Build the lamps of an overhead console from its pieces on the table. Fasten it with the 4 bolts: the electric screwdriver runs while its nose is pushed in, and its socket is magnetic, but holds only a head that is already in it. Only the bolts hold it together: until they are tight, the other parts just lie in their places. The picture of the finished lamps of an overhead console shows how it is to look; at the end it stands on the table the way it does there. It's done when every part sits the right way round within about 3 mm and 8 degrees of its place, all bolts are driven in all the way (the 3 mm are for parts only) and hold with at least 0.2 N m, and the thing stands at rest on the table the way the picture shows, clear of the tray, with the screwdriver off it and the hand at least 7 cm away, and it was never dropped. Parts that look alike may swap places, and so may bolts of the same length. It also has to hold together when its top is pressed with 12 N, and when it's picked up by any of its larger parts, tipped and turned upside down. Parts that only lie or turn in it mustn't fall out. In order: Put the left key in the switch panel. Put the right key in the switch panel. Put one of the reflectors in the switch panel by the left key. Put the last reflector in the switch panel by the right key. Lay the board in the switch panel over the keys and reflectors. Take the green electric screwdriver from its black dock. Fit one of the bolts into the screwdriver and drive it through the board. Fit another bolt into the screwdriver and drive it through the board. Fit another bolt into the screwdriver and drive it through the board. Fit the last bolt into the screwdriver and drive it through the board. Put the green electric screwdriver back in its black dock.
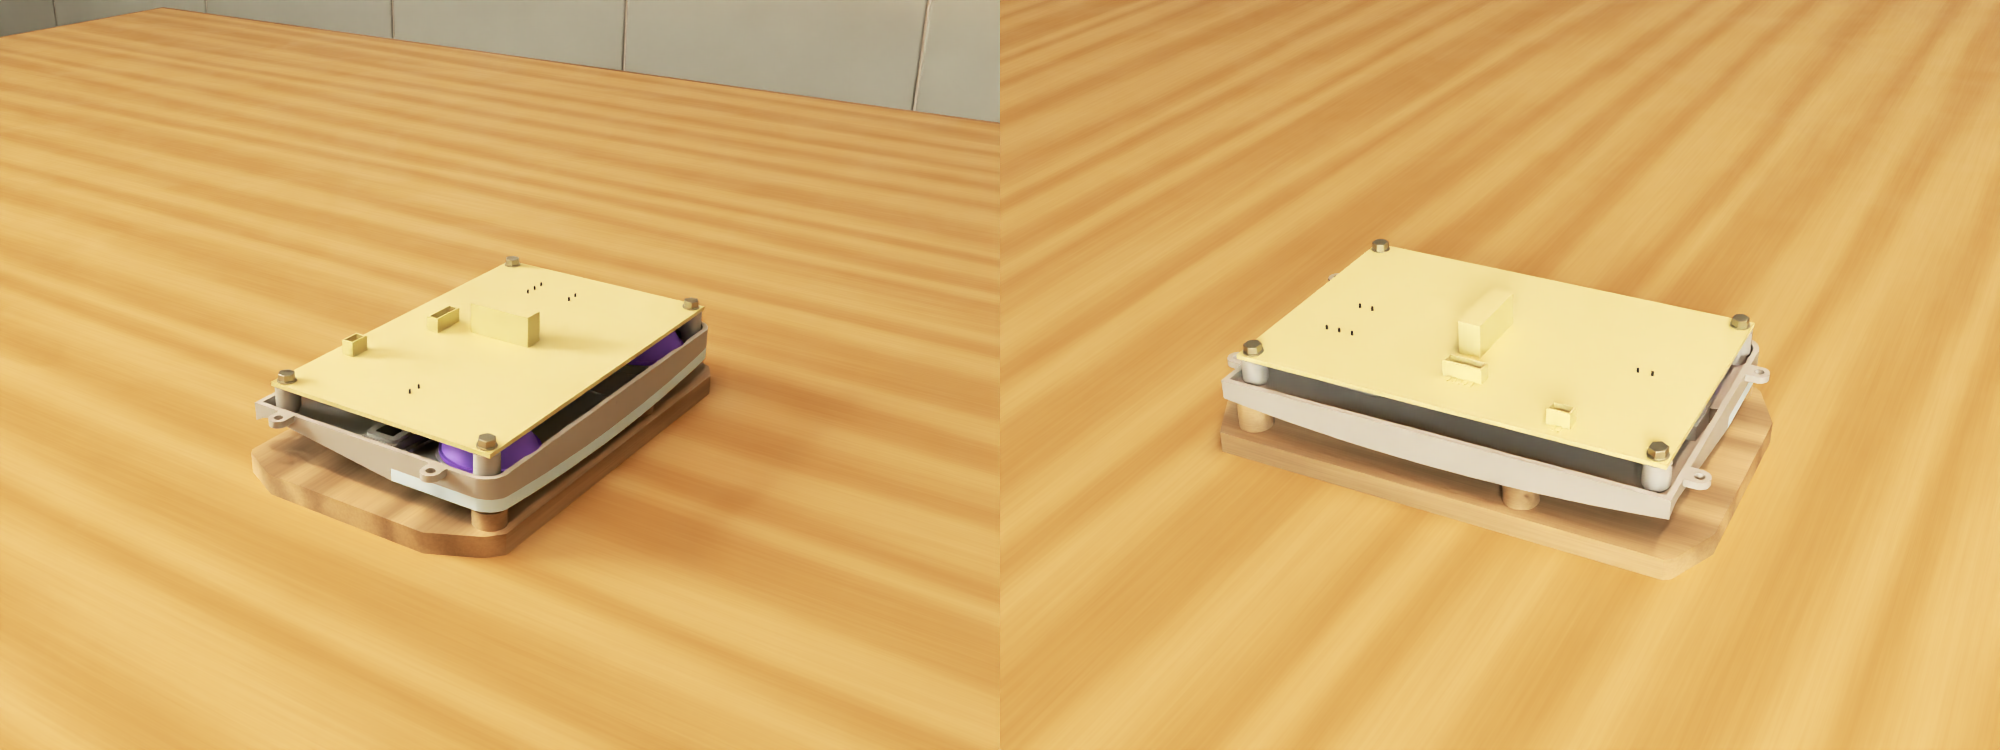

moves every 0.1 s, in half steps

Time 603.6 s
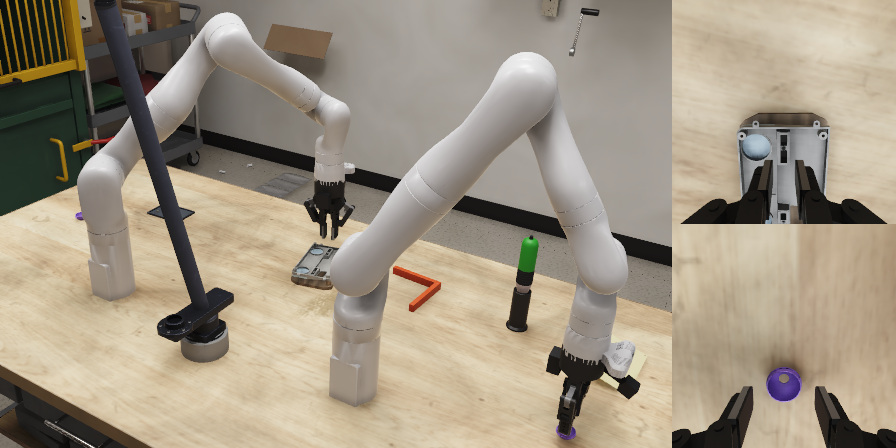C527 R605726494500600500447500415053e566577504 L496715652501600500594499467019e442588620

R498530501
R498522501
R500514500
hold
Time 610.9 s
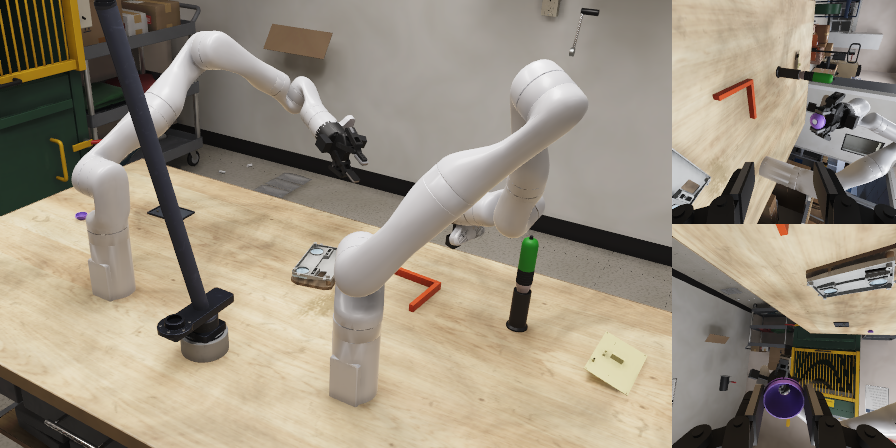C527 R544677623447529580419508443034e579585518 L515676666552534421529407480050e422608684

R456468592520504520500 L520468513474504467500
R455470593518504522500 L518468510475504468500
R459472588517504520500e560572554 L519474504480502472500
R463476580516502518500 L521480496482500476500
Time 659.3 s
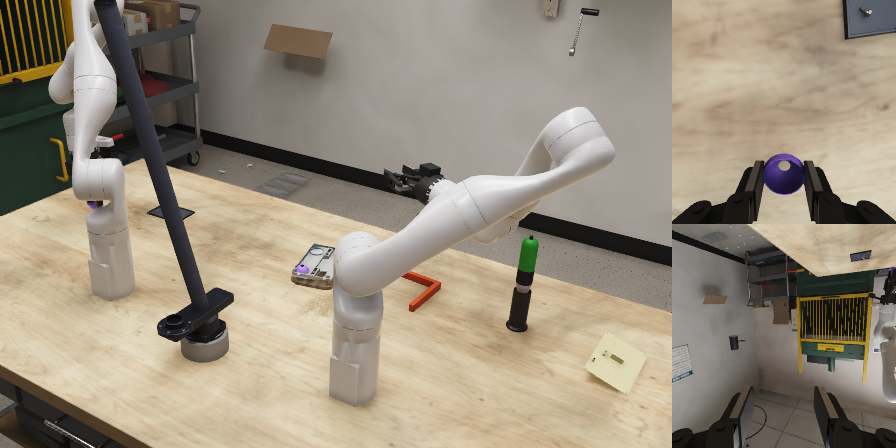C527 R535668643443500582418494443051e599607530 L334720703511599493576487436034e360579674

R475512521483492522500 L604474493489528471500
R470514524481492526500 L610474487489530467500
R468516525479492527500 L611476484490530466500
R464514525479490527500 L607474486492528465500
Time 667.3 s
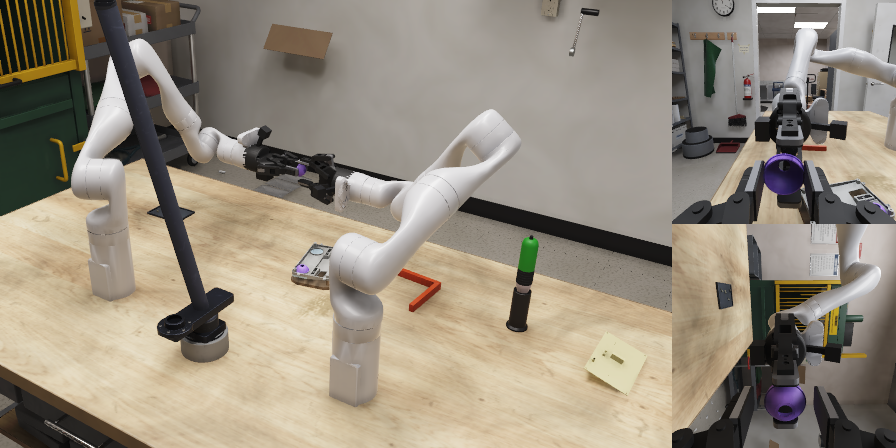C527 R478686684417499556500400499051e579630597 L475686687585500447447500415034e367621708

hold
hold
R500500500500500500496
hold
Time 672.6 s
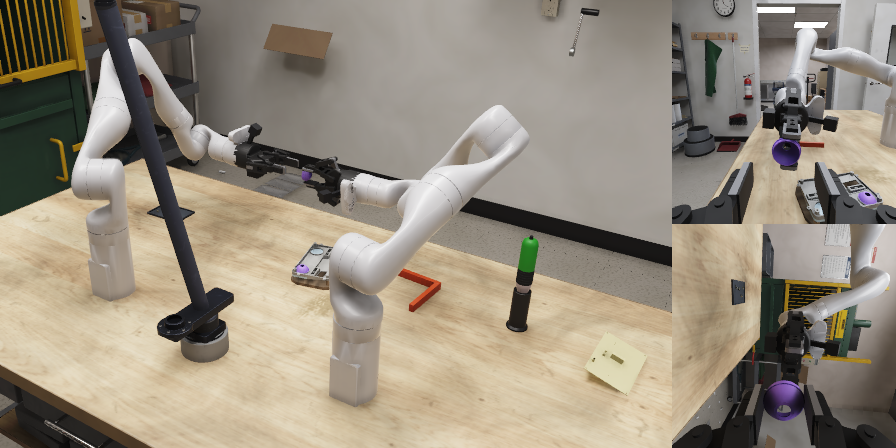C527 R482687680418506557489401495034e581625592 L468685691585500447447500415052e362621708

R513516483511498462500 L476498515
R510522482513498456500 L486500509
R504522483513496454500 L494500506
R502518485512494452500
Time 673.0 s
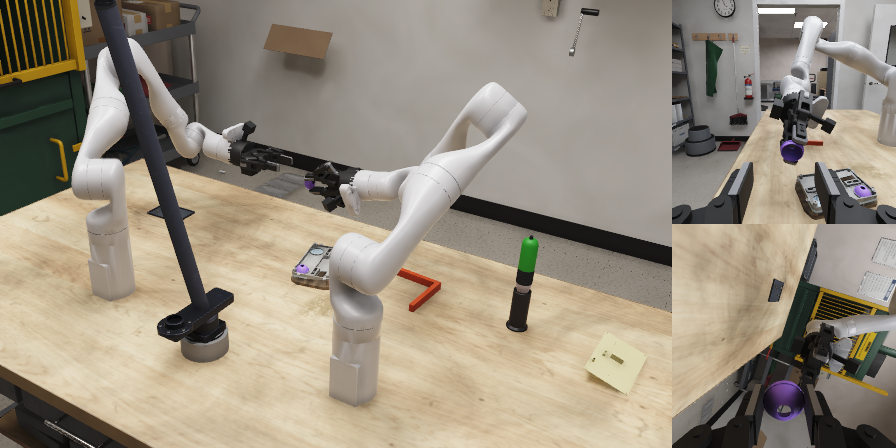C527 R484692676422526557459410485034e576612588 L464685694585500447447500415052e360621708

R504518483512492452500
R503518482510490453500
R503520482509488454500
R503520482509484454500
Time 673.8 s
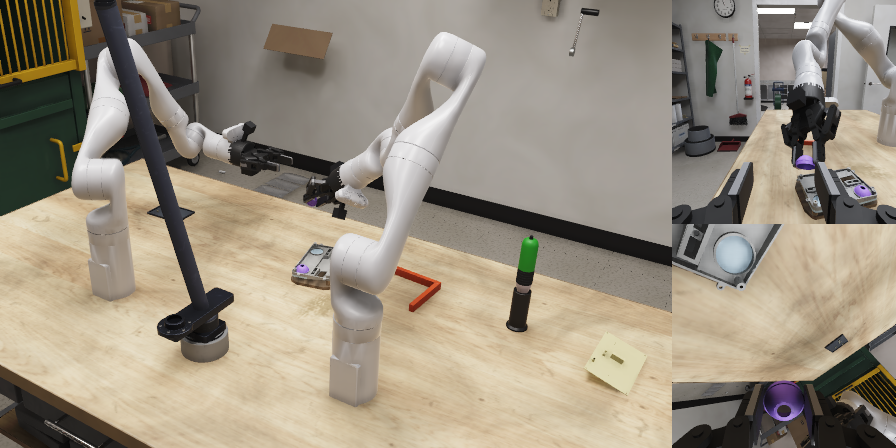C527 R486700668442565549419458460034e551586583 L464685694585500447447500415052e360621708

R505520482503478456500
R503518482501476457500
R503516482499474458500
R504518481499474458500
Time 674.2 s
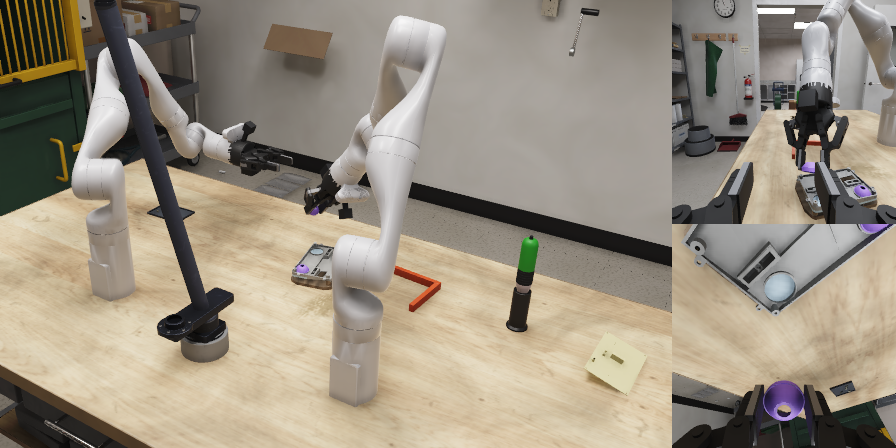C527 R487704664457580542418485444034e531578583 L464685694585500447447500415052e360621708

R505520482497472457500
R504522481495472458500
R504520481493470459500
R504522481490470461500
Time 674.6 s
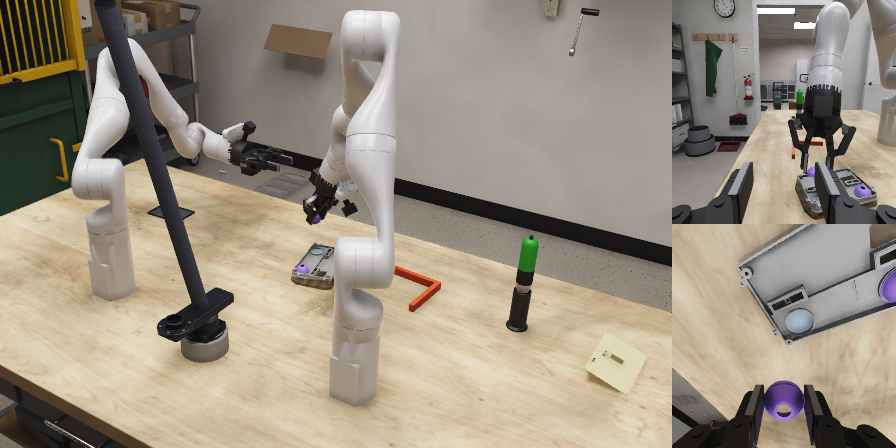C527 R488708660475591532432507427034e511576583 L464685694585500447447500415052e360621708

R504522481488468463500
R504522481487468465500
R505524482489470467500
R506528484488474470500
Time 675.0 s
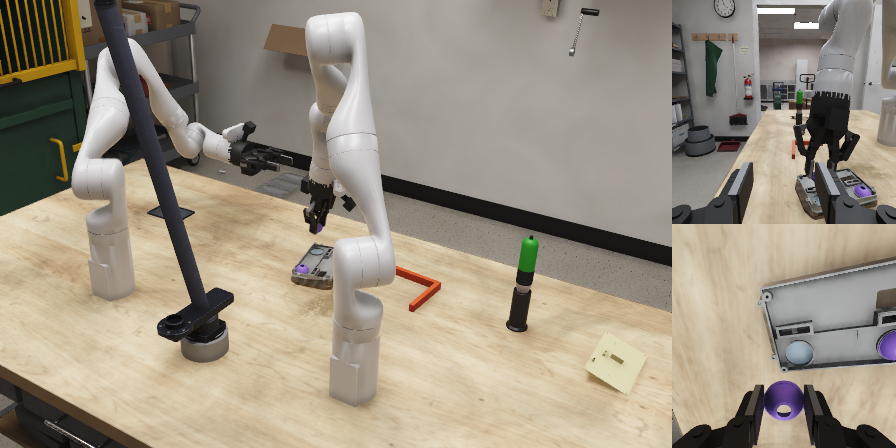C527 R489713656492597521454515413034e495578584 L464685694585500447447500415052e360621708

R505530485488478477500
R502530489489484483500
R504532491492488488500
R501528494
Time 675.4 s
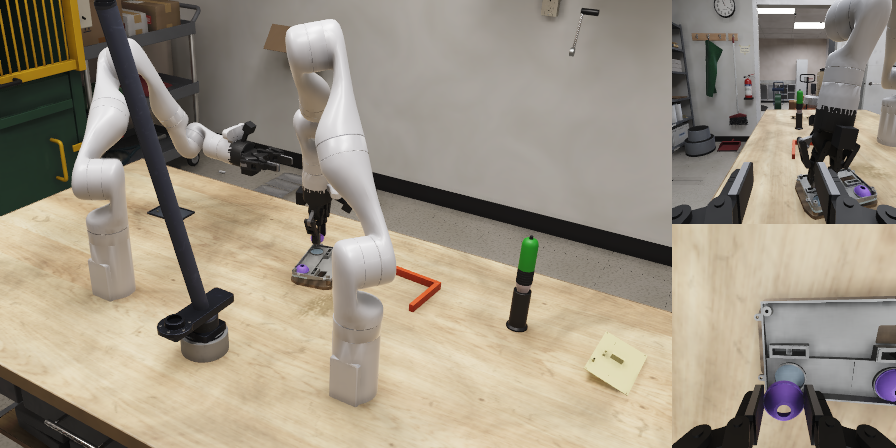C527 R490719654503599514468514406034e487583588 L464685694585500447447500415052e360621708

R502520499
R500512500
R500506500
hold
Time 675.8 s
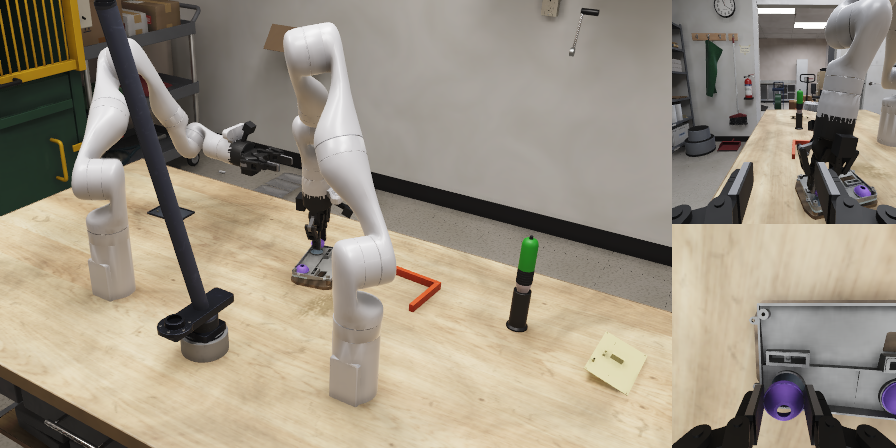C527 R490722654504599514468514406034e486584590 L464685694585500447447500415052e360621708

hold
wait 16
R498500501
R498502501499500498500
R498506501
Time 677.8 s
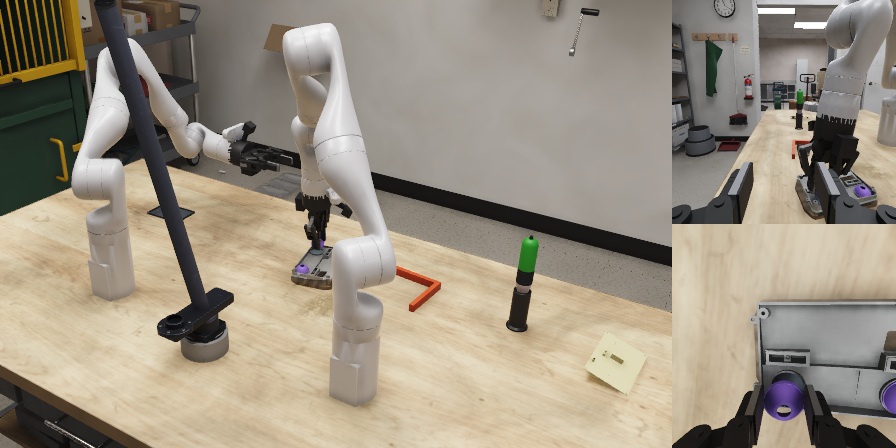C527 R490722654504599513468514406034e486584590 L464685694585500447447500415052e360621708

R500508500
R501510502
R500510500
R500508500
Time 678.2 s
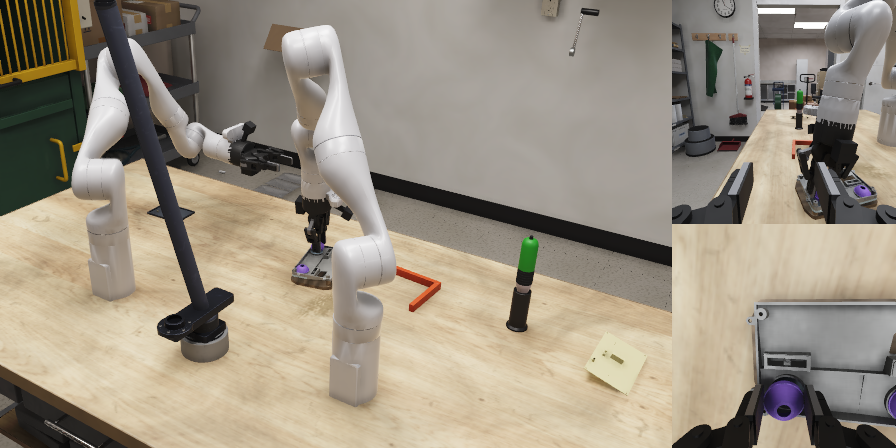C527 R490724654505599513468514406034e485586591 L464685694585500447447500415052e360621708

R498504501
R500504500
R500504500
R499504498
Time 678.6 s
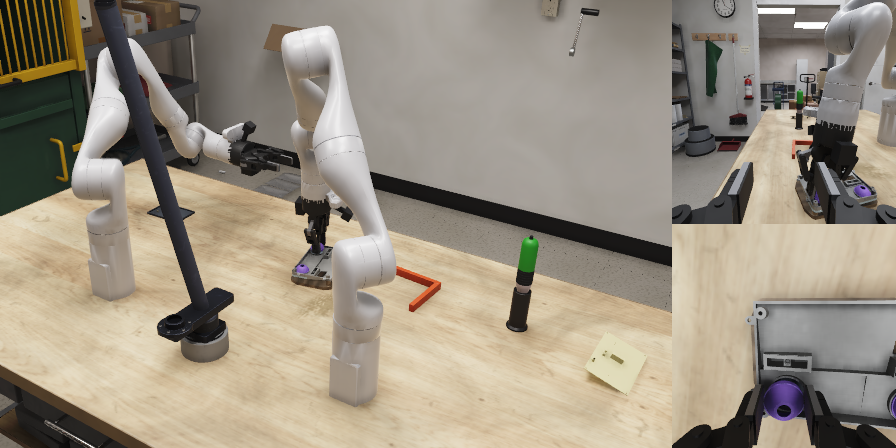C527 R490725654505599513468514406034e485586592 L464685694585500447447500415052e360621708

R499504498
R497504499
R497504499
hold
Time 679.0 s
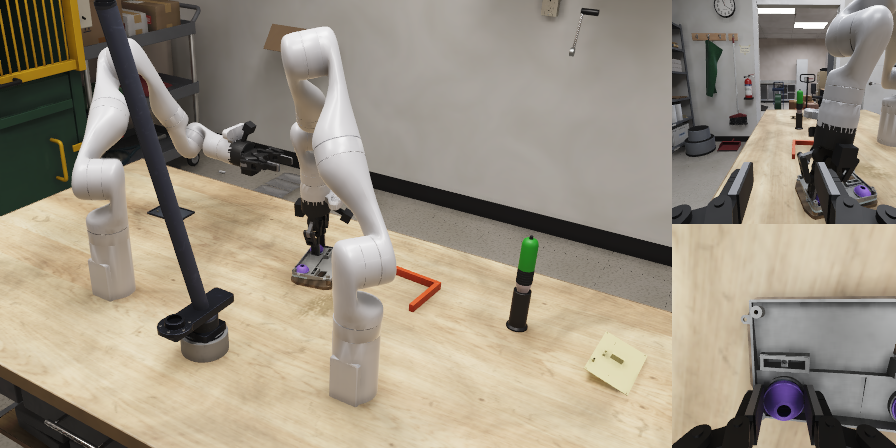C527 R489726654505599513468514406034e485587592 L464685694585500447447500415052e360621708

R499502498
R501502497
hold
R500502496
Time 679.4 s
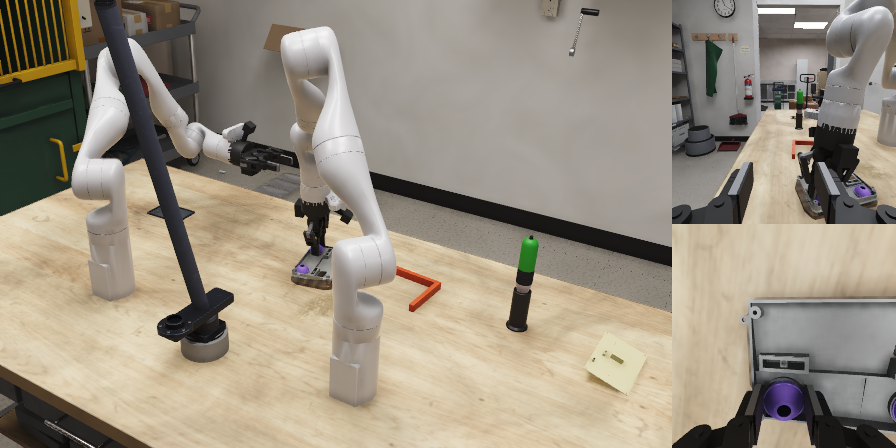C527 R490726654505599514468514406034e485587592 L464685694585500447447500415052e360621708

hold
hold
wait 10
R499502498500500500514
R499502498500500500506
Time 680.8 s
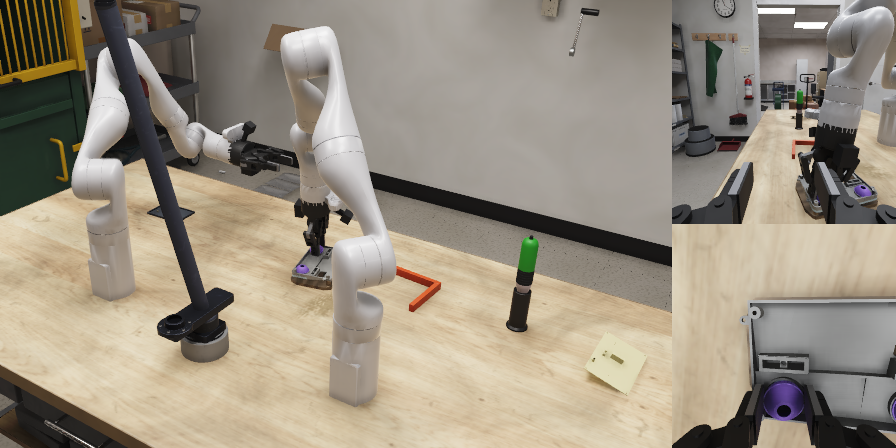C527 R490726653505599514468514406034e485586592 L464685694585500447447500415052e360621708

hold
hold
R501498502
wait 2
R501496502
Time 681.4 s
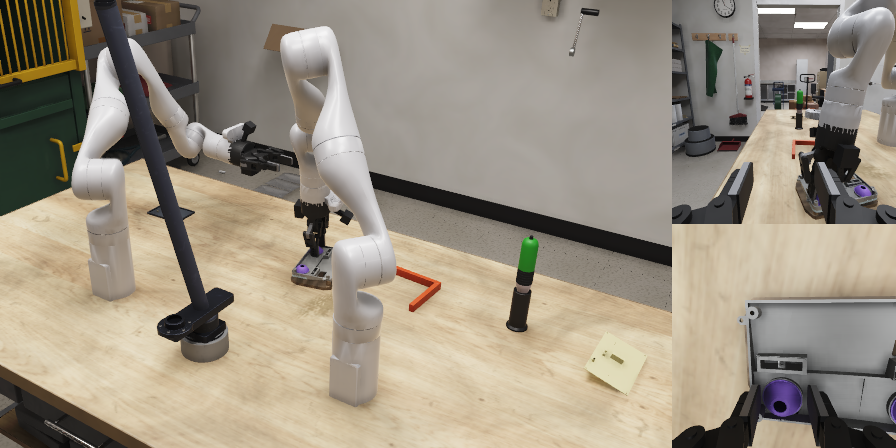C527 R489726653505599513468514406040e485587592 L464685694585500447447500415052e360621708

R500492500
R500478500
R500468500
R499462503
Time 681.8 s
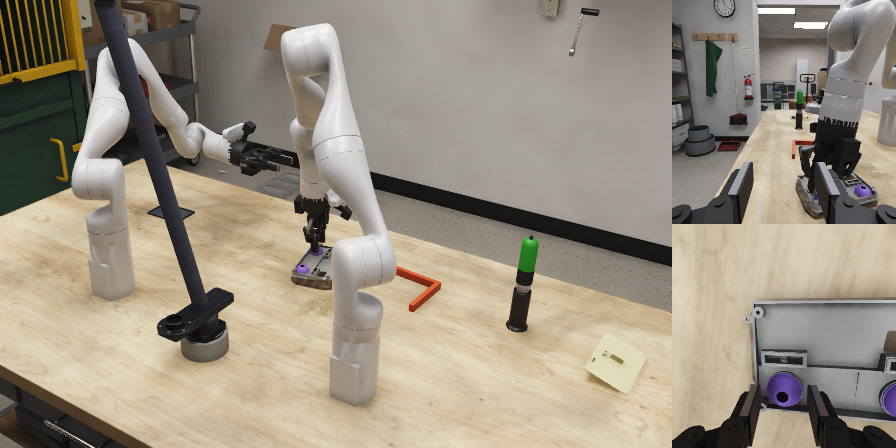C527 R489722653504599514468515406040e485584589 L464685694585500447447500415052e360621708

R498464501
R499474503
R501486502
R502496499
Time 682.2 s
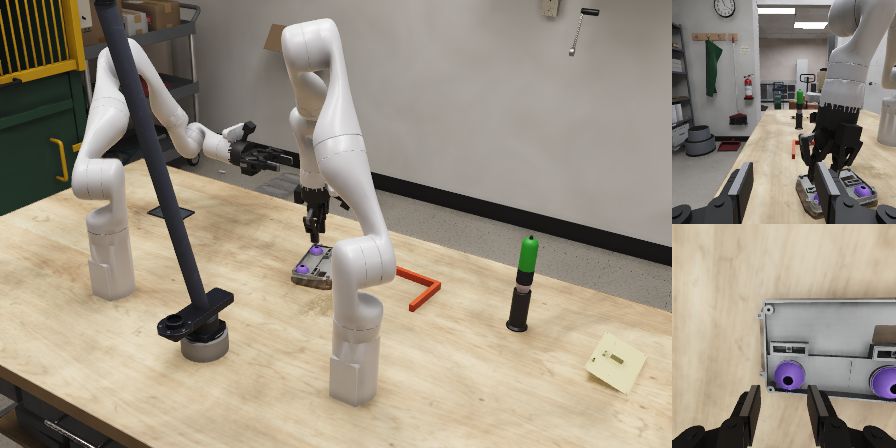C527 R489716653505599514468514406040e486582586 L464685694585500447447500415052e360621708

hold
hold
hold
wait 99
R502498499
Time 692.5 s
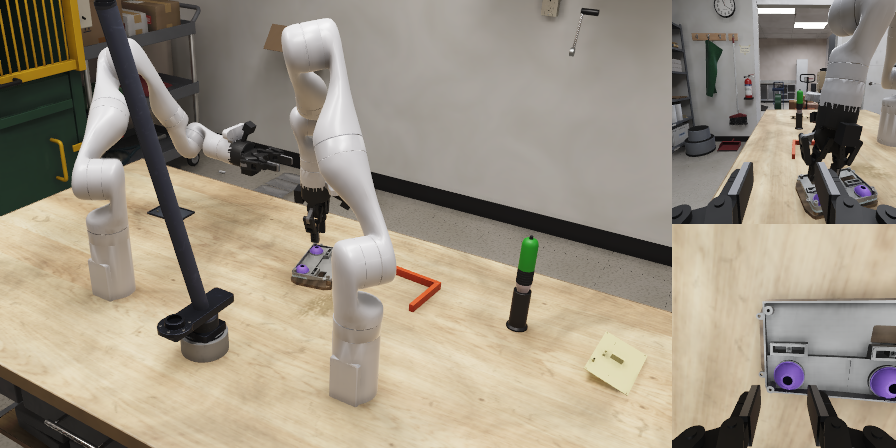C527 R489716653505599514468514406040e486582586 L464685694585500447447500415052e360621708

R504496500
R508488497
R516480492498498501500
R526470486
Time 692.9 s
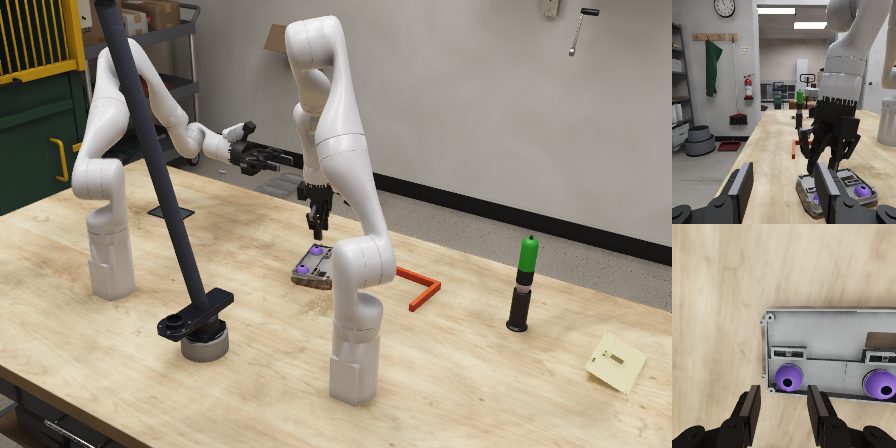C527 R491714653504599513469514406040e487580585 L464685694585500447447500415052e360621708

R538460478497498499500
R550454471497496499485
R566450463497494499500
R576452456497494499500
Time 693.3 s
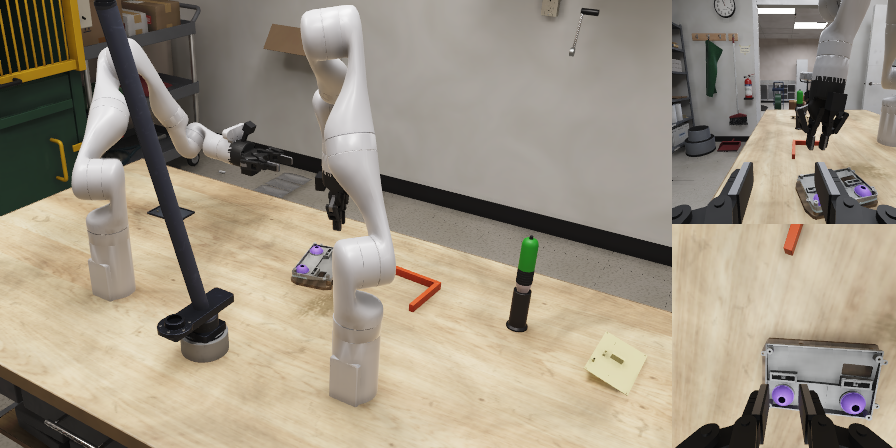C527 R504703645504599512472512405025e495574577 L464685694585500447447500415052e360621708

R580452459497494502500
R586454457496494500500
R586452457496492500500
R583450459496492500500
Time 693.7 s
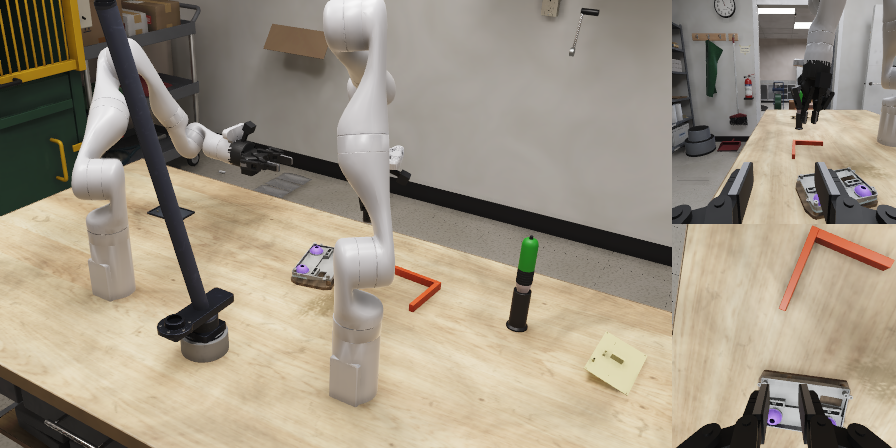C527 R523692636503599510477510403025e505567567 L464685694585500447447500415052e360621708

R584452461496494500500
R582452462496494500500
R585452463496494500500
R583452464496492500500
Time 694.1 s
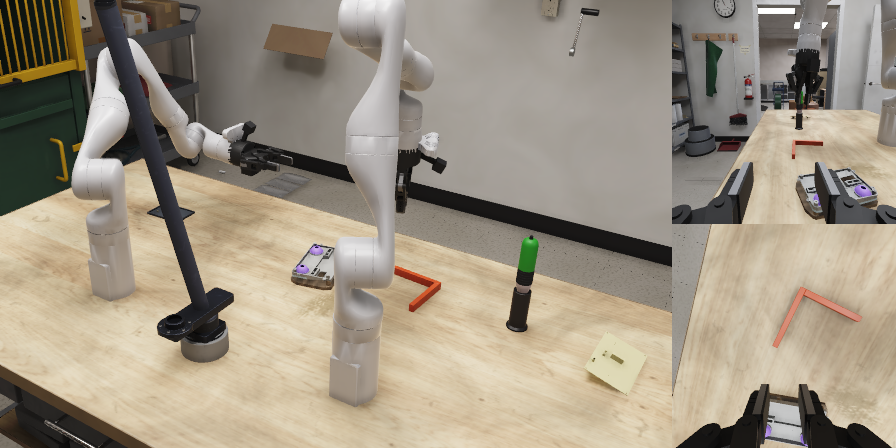C527 R541682628502600507482507402025e512564559 L464685694585500447447500415052e360621708

R586454464496492500500
R591454464496494500500
R592456458496494500500
R588458456496492500500
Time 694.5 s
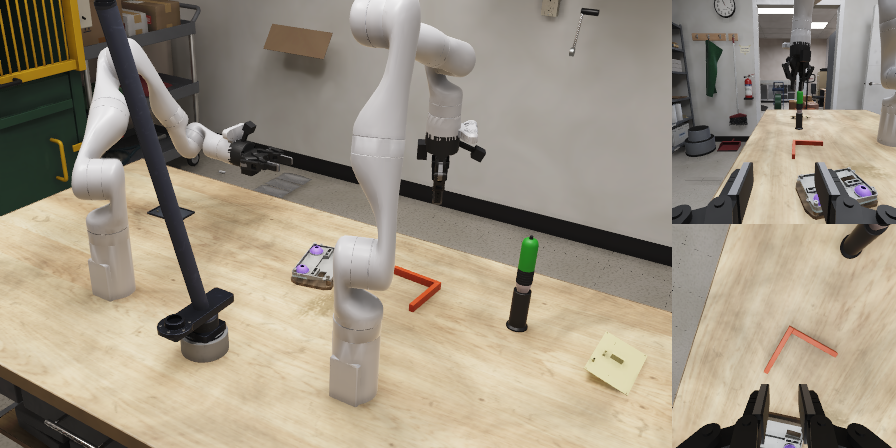C527 R558673620501600505487505401025e518563555 L464685694585500447447500415052e360621708

R585454455496492500500
R584454456496494500500
R585456458496494500500
R582464457497494502500
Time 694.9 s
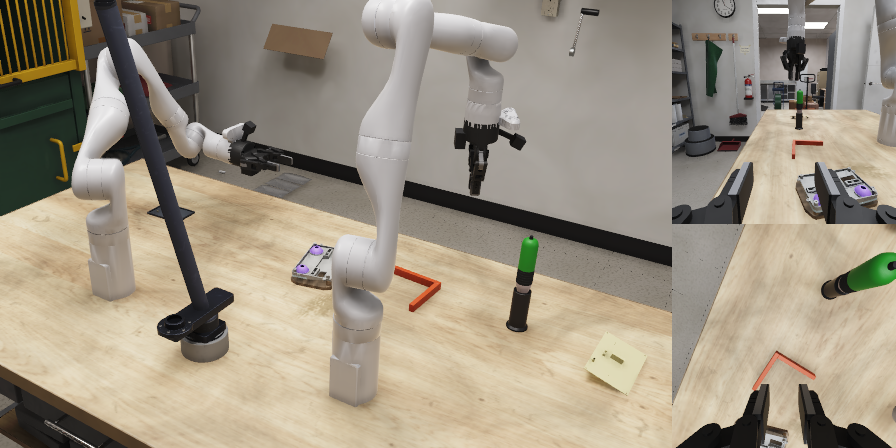C527 R579662610501600502494502400025e523563553 L464685694585500447447500415052e360621708

R581470456497496502500
R580482454
R574498453499502503500
R569518449502508506500
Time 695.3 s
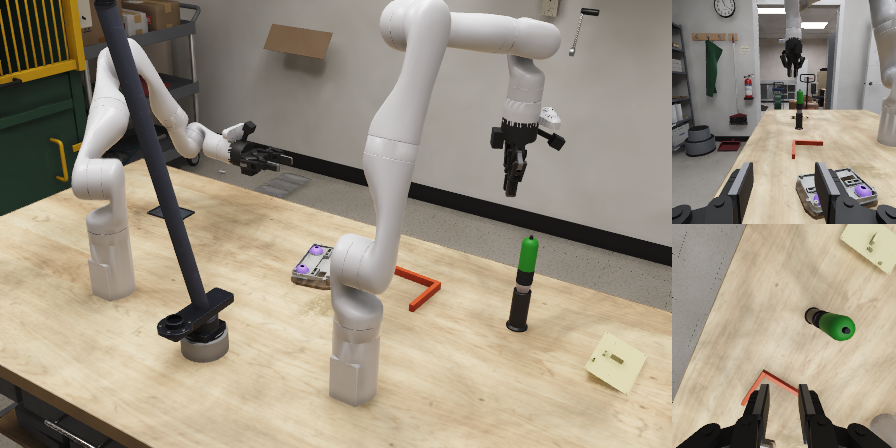C527 R593659601499600501494501400025e530565555 L464685694585500447447500415052e360621708

R564534448503512505500
R561548443503516505500
R559556439504516507500
R562560437504518507500
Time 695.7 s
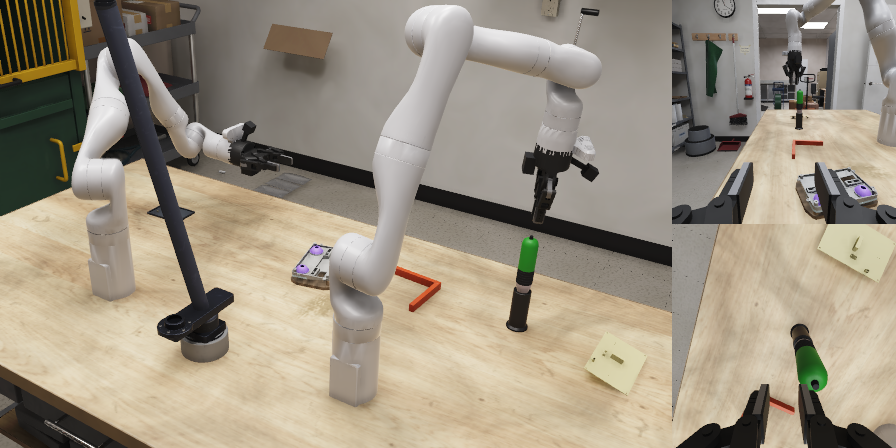C527 R609670587494600504482503402025e541568556 L464685694585500447447500415052e360621708

R565560438506518506500
R564562436506516506500
R561560433504518507500
R557556433504518507500
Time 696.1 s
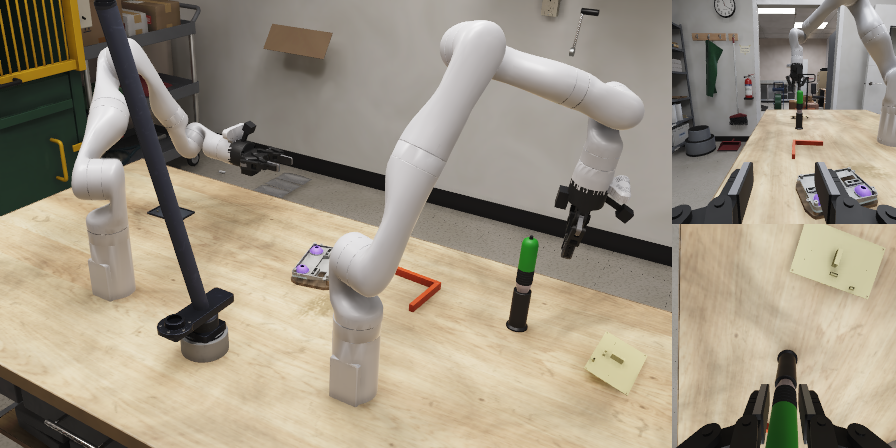C527 R621682575490599508471505404025e556574556 L464685694585500447447500415052e360621708

R556554431504516507500
R556554431504516507500
R555556434504518507500
R557556433503518508500
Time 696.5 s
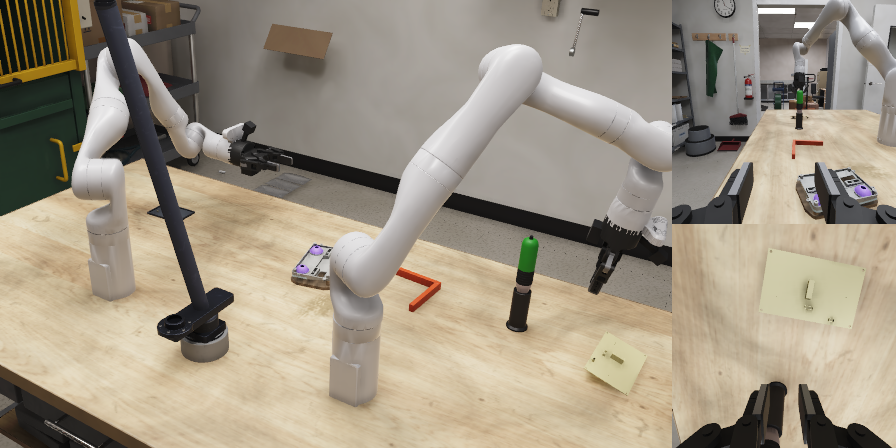C527 R633693560485598513459505409025e572583552 L464685694585500447447500415052e360621708

R560556434503516508500
R556560439503516508500
R548558446503514505500
R539556456502512503500
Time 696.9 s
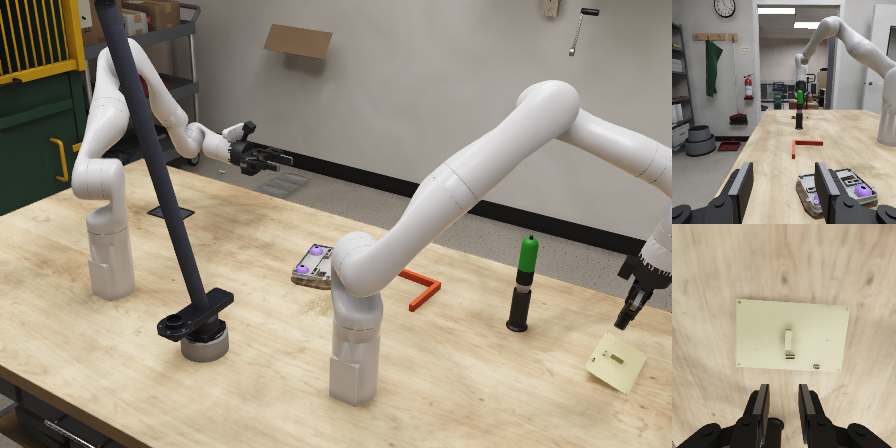C527 R646707545481597517447504415025e588597545 L464685694585500447447500415052e360621708

R529548467502510503500
R520540480501506502500
R512530492500504500500
R506520501
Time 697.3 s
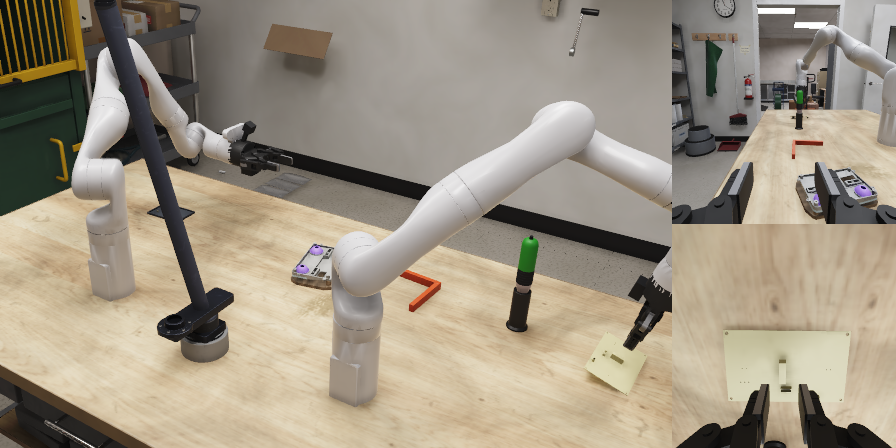C527 R650715542480596518443504418025e595605542 L464685694585500447447500415052e360621708

R500512500
R498504501
hold
hold
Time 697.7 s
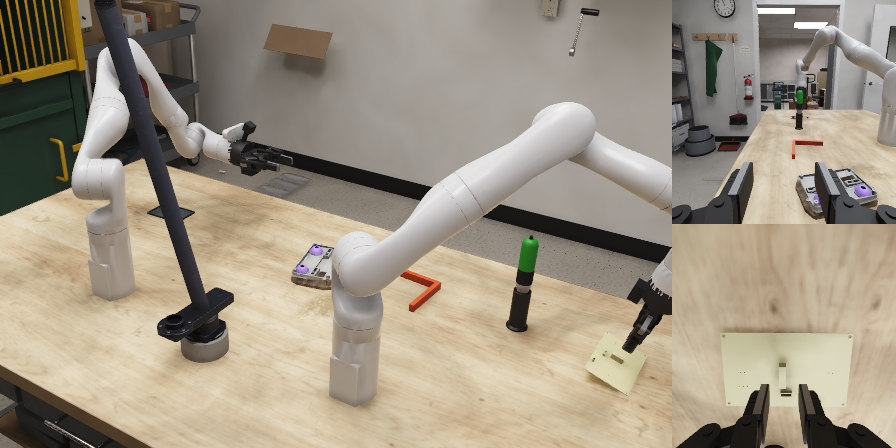C527 R650717542480596518443504418025e596605542 L464685694585500447447500415052e360621708

hold
hold
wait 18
R498504501
R498510504
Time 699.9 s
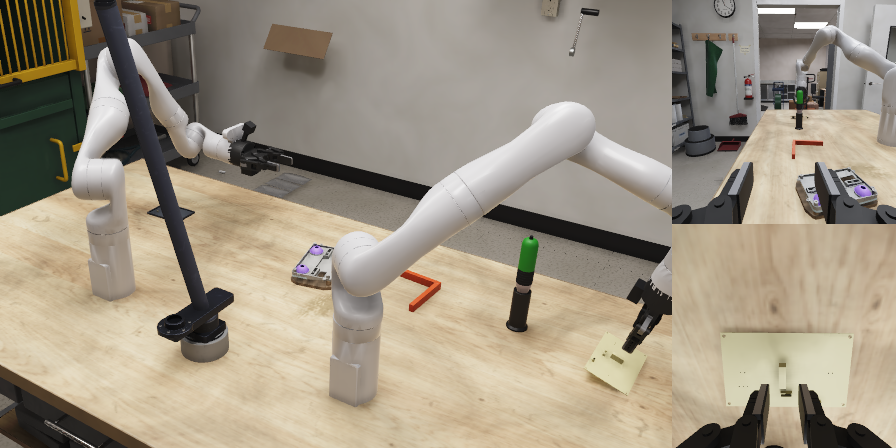C527 R649717542480596518443504418025e595605542 L464685694585500447447500415052e360621708

R493520507
R491530508498500501500
R490536511
R493536511
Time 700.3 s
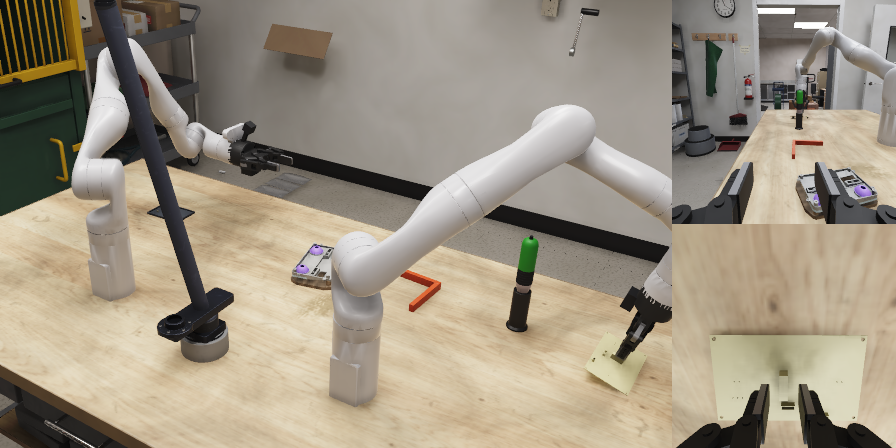C527 R648723544480596517443503418025e596607544 L464685694585500447447500415052e360621708

R494528506
R495518503
R497506502
R498504501
